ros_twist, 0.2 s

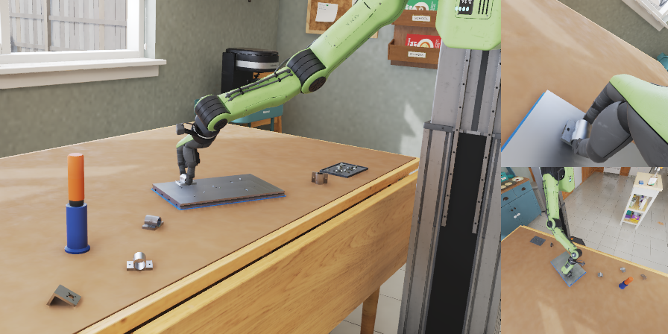R 357 -611 37, -2 -4 -100, -47 -88 4, 6, tips 15 31 124, 16 58 126, 6 45 62, -10 43 56. Base. Camera 1541 330 466, -82 -52 -25, -54 84 5

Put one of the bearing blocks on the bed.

twist: {linear: {x: 0.000, y: -0.003, z: -0.015}, angular: {x: 0.03, y: -0.03, z: 0.02}}
gripper: {position: 0.000}
thumb: {thumb_x: 0.000, thumb_y: 0.000, thumb_z: 0.000}
index: {index_x: 0.000, index_y: 0.000, index_z: 0.000}
middle: {middle_x: 0.000, middle_y: 0.000, middle_z: 0.000}
ring: {ring_x: 0.000, ring_y: 0.000, ring_z: 0.000}
cmd_vel: {linear: {x: 0.000, y: 0.000}, angular: {z: 0.00}}
